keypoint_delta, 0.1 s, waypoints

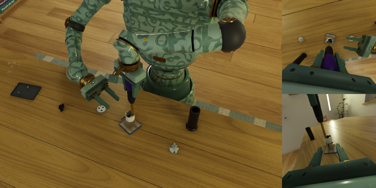R -131 910 730, 74 16 -65, -66 0 -75, 44. L -46 777 674, 0 100 0, -68 0 74, 35. Base. Camera 989, -1 76 65, 100 1 0

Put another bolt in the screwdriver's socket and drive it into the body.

R479490505481516483512517519 L501495499524501476478501526 B500500500
